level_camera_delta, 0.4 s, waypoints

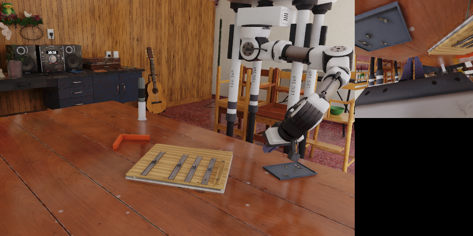R 314 361 930, -21 70 68, -96 0 -29, 6. Base. Camera 439, 0 27 96, 100 -2 0

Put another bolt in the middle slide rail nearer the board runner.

R458501507470553498498 B500500500
